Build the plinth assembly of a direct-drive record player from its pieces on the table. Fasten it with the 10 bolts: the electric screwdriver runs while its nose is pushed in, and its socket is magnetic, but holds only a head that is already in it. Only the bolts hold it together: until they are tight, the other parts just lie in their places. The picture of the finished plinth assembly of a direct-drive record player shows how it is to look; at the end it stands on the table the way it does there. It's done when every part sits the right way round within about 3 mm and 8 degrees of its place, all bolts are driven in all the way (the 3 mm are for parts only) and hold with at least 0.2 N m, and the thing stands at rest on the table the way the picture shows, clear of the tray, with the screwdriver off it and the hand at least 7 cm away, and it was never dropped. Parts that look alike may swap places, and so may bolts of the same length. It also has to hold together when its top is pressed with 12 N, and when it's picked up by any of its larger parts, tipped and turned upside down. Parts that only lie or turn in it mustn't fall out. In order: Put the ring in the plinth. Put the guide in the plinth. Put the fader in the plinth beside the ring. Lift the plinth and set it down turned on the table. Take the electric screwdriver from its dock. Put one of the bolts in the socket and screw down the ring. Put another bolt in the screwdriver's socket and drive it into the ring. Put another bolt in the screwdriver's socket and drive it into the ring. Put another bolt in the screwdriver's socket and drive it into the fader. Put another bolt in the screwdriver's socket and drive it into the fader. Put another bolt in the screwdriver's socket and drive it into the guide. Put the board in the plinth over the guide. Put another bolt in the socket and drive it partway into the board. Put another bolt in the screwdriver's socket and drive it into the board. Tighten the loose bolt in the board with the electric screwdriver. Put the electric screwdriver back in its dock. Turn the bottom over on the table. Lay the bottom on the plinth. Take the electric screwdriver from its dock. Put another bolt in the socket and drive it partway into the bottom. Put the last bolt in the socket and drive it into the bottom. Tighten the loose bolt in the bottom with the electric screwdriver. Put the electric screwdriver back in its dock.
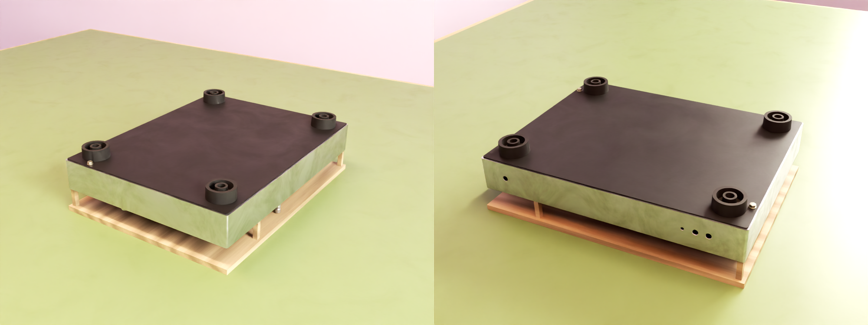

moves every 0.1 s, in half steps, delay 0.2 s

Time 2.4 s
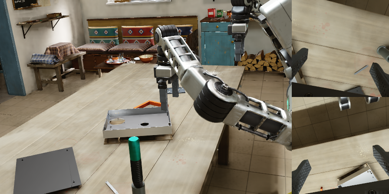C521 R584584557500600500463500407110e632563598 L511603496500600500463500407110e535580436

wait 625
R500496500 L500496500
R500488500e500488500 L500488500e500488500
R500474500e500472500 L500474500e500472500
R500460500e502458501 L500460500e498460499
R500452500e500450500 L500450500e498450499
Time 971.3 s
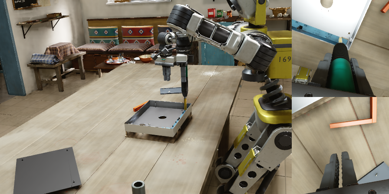C521 R518633655500600500418500557007e575584699 L536620608500600500527500596031e527542540

hold
L500508500
hold
L500508500
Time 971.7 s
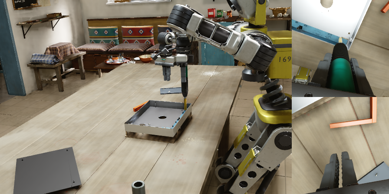C521 R518633655500600500418500557007e575584699 L536620608500600500527500596031e527542540

hold
hold
hold
hold
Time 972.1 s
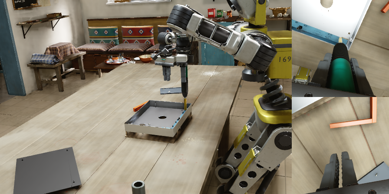C521 R518633655500600500418500557007e575584699 L536621608500600500527500596031e527542540

hold
hold
hold
hold
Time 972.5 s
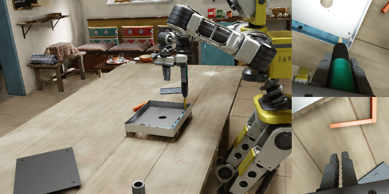C521 R518633655500600500418500557007e575584699 L536621608500600500527500596031e527542540

hold
hold
hold
hold
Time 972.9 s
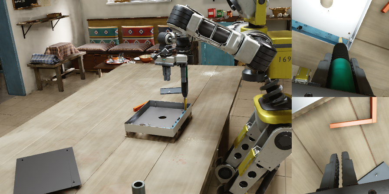C521 R518633655500600500418500557007e575584699 L536621608500600500527500596031e527542540

hold
hold
hold
hold
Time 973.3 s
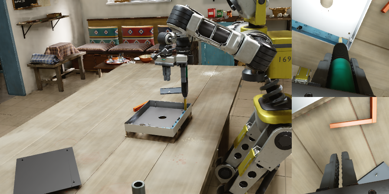C521 R518633655500600500418500557007e575584699 L536621608500600500527500596031e527542540

hold
hold
hold
hold
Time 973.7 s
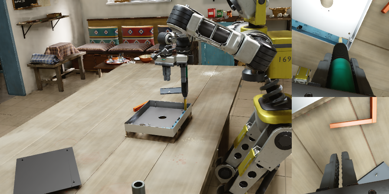C521 R518633655500600500418500557007e575584699 L536621608500600500527500596031e527542540

hold
hold
hold
hold
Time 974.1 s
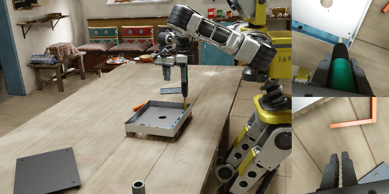C521 R518633655500600500418500557007e575584699 L536621608500600500527500596031e527542540

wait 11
L500502500500496500500
L500498500500494500500
L500494500500494500500
L500488500
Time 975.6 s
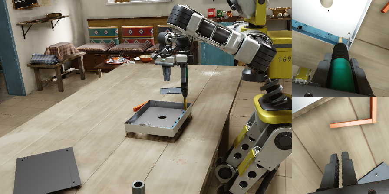C521 R518633655500600500418500557007e575584699 L536620608500600500526500597031e527542540

L501482498
L503478499e505484498
L502486501
hold
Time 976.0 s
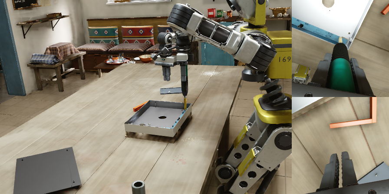C521 R518633655500600500418500557007e575584699 L536619607500600500524500597031e528541539

hold
hold
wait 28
L500486500
L499468497
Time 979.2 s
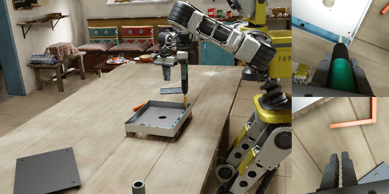C521 R518633655500600500418500557007e575584699 L536617608500600500524500597031e528539539

L493458488
L484458474
L472464453
L461466434
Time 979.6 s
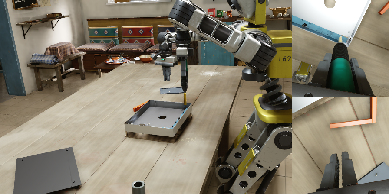C521 R518633655500600500418500557007e575584699 L535611606500600500524500597031e529537535

L453472422
L450480418
L450492420
L450500420
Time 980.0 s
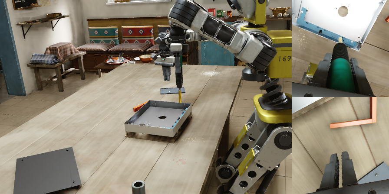C521 R518633655500600500418500557007e575584699 L526604591500600500524500597031e529536518

L451508421e509514431
L451514421
L455524427
L460534436
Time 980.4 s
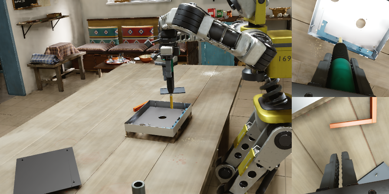C521 R518633655500600500418500557007e575583699 L515605574500600500524500597031e530540502

L473540458
L489540481
L499532497
L502520501
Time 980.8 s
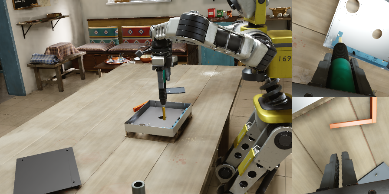C521 R518633655500600500418500557007e575584699 L508613562500600500524500597031e530546495

L502510501
hold
L500498500
hold
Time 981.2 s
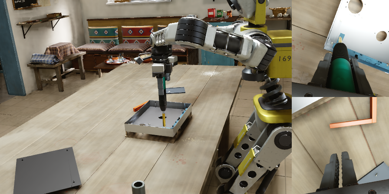C521 R518634655500600500418500557007e575583699 L508618562500600500524500597031e529547495

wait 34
L501502498
L499504497
L499506497
L501504498
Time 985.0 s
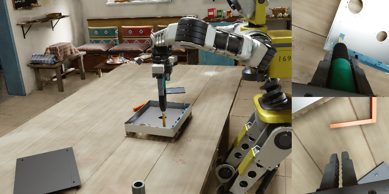C521 R518634655500600500418500557007e575583699 L508618562500600500524500597031e529547495

L501502498
L501500498
L500500500
L500500500
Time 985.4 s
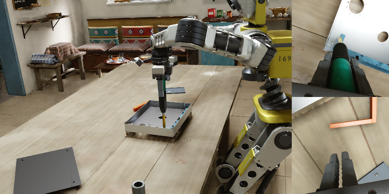C521 R518633655500600500418500557007e575583699 L508619562500600500524500597031e529548495

hold
L499500497
L501500498
L503500499
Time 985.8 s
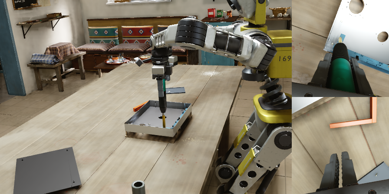C521 R518634655500600500418500557007e575583699 L508619562500600500524500597031e529548495

L504500502
L501500503498502499500
L499500502500516500500
L498500499500530500500e500500500
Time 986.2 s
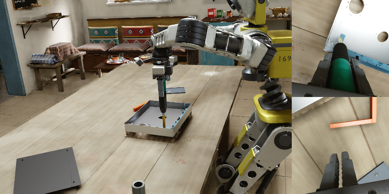C521 R518634655500600500418500557007e575583699 L508619562500600500524500597031e529548494

L499500497500536500500
L499500497500538500500
L498500499500540500500
L500500500500538500500
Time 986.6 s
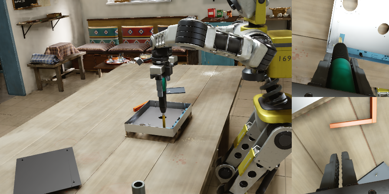C521 R518634655500600500418500557007e575583699 L508619562500600500548500588031e529549494

L500500500500538500500
L500498500499538502500
L500496500499538502500
L500498500500538500500
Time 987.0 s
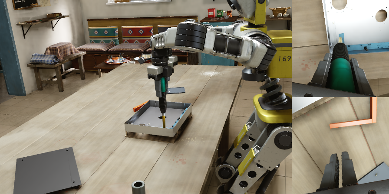C521 R518634655500600500418500557007e575583699 L508620561500600500571500570031e529550494

L500498500500538500500e499498502
L500496500500538500500
L500496500499538502500
L500498500499538502500
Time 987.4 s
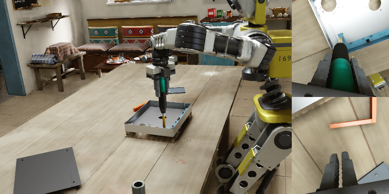C521 R518633655500600500418500557007e575583699 L508620561500600500587500550031e528551494

L500498500500538500500
L498498499500536500500
L500498500500524500500
L500498500
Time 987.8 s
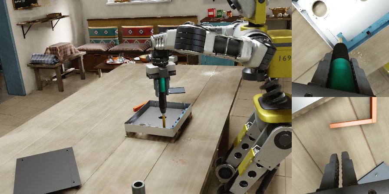C521 R518634655500600500418500557007e575583699 L507620561500600501598500520031e528552493

hold
hold
hold
hold
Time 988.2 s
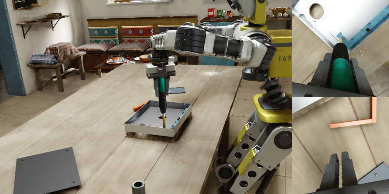C521 R518634655500600500418500557007e575583699 L507620561500600501599500516031e528553493

L500498500499500502500
hold
hold
hold
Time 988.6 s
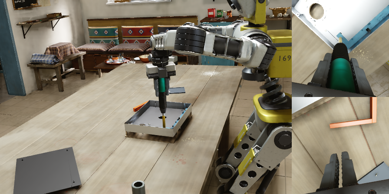C521 R518633655500600500418500557007e575583699 L508620561500600500599500516031e528553493

hold
hold
hold
hold
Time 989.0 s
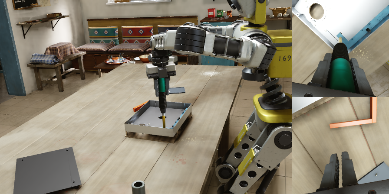C521 R518633655500600500418500557007e575583699 L508620561500600500599500516031e528553493

L500500500
L500504500
L500506500
L500508500
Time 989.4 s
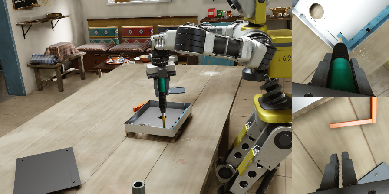C521 R518633655500600500418500557007e575583699 L508620561500600500599500516031e528553493

L500510500
hold
L498510499
hold
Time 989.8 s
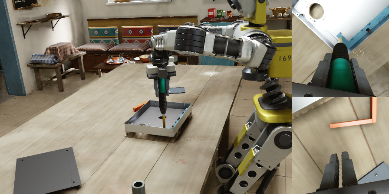C521 R518633655500600500418500557007e575583699 L508620562500600500599500516031e528553493

hold
hold
hold
hold
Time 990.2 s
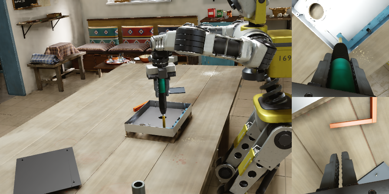C521 R519633655500600500418500557007e575583699 L508621561500600500599500516031e528553493

hold
hold
hold
hold
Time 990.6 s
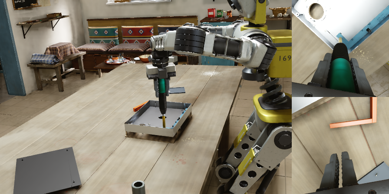C521 R518633655500600500418500557007e575583699 L508621561500600500599500516031e528553493

hold
hold
hold
hold
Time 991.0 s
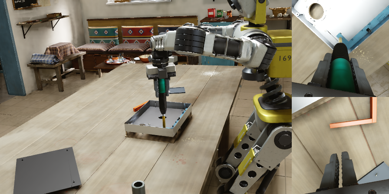C521 R518633655500600500418500557007e575583699 L508621561500600500599500516031e528553493

hold
hold
hold
hold
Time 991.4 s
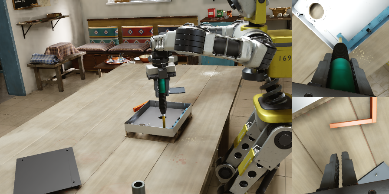C521 R518633655500600500418500557007e575583699 L508621561500600500599500516031e528553493

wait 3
L500504500500496500500
L500500500500492500500
L501496498
L501490498
L501482498
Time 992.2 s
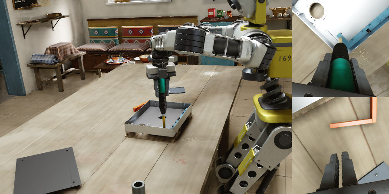C521 R518633655500600500418500557007e575583699 L508620562500600500598500519031e528553493

L502474501
L502482501
hold
L500498500
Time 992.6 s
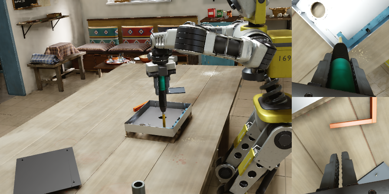C521 R518633655500600500418500557007e575583699 L508617561500600500598500519031e529551493

hold
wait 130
L500488500
L499474502
L500464500
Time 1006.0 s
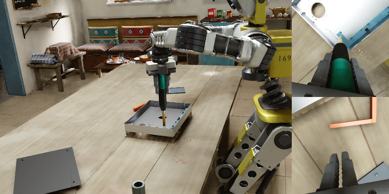C521 R518634655500600500418500557007e575583699 L508617561500600500598500519031e529551493

L500458500e511478501
L500452500
L500448500
L500456500
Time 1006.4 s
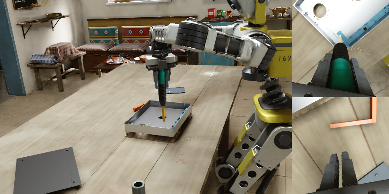C521 R518634655500600500418500557007e575584699 L508609561500600500598500519031e530547493

L500472500
L500486500
hold
hold
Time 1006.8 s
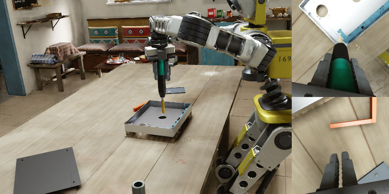C521 R518633655500600500418500557007e575584699 L508602561500600500598500519031e531545493

hold
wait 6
B494500501
R499500497 L501496498 B484500504
R498498495500498500500 L504496495500498500500 B472500506
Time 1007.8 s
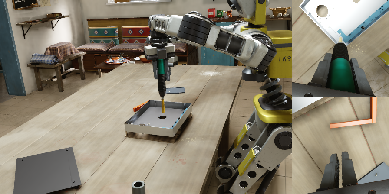C521 R518634655500600500418500557007e575584699 L508601561500600500598500519031e531545493

R497498492 L504494491 B462500508
R497498492500498500500 L503496490499498502500 B453499511
R497498492 L503496493499498502500 B445499513
R496498494500498500500 L505498494500498500500 B439499514
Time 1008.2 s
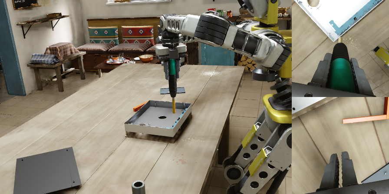C521 R531634648500600500416500554007e587584694 L524601555500600500597500523031e550545487

R498500495 L503498493 B436500514
R500500496 B435499514
R499500497 L501498498 B435499515
B437499515
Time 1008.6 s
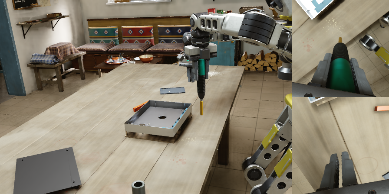C521 R552634640500600500414500550007e602584689 L549601546500600500596500528031e574545481

B442499513
R501500503 L499498502 B448500511
R502502505 L497498505 B456500510
R502500505 L497498507 B466500508
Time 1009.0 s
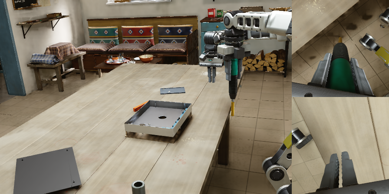C521 R576633633500600500411500546007e624584684 L577601539500600500595500532031e605545475

R501500507500502500500 L497498507 B477499506
R502502510 L494500508500502500500 B488500503
R503502508500502500500 L496500509 B497500504
R500502500 L497498501 B503500511
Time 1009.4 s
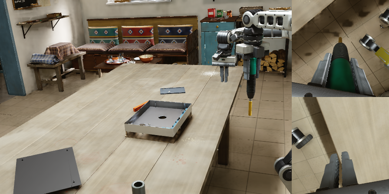C521 R588633632500600500411500545007e638584683 L591601538500600500594500533031e623545473

R491500487500496500500 L502498486500496500500 B507500524
R483500470500492500500 L509498471500492500500 B510500538
R480500459500490500500 L514498462500490500500 B512501549
R482500458500490500500 L516498463500490500500 B514501559
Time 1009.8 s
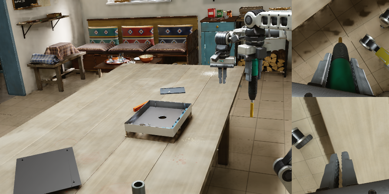C521 R583633625500600500408500539007e633584681 L591601532500600500592500539031e626545471

R485498462500490500500 L516498468500492500500e526500475 B516501566
R489500468500492500500 L515498474500492500500 B517501571
R493500477500494500500 L513498482500494500500 B518501574
R499500484500496500500 L511498487500496500500 B519502576
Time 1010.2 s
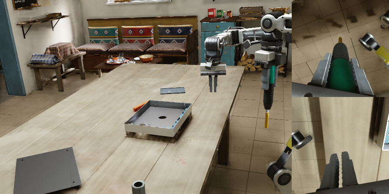C521 R563633590500600500401500511007e596584654 L599601503500600500577500564031e649546451

R501500489 B519502574
R501500498 L500498500 B517501569
R499500511499502502500 L495498506 B515501563
R499498521499504502500 L489496513500504500500 B514501555
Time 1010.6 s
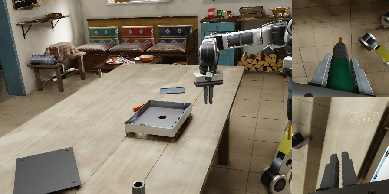C521 R554634557500600500401500487007e570585628 L609601481500600500559500580031e670547443

R499500526500506500500 L481498515500506500500 B511500544
R497500534500508500500 L473498518500508500500 B508500532
R495500542500510500500 L472496522500510500500 B505500520
R494498544500510500500 L471496524500512500500
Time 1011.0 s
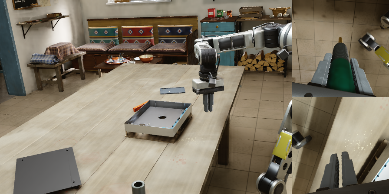C521 R551634544500600500403500478007e560584616 L613601473500600500551500586031e678546442

R494500544500510500500 L470498521500510500500
R495500538500508500500 L475498519500508500500
R499500521500506500500 L486498511
L494498504500502500500
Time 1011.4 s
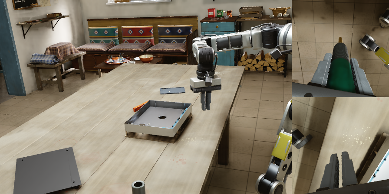C521 R550633551500600500401500483007e560584622 L607601477500600500556500583031e672545444

hold
R500500500
hold
hold
R499500502 L500498500
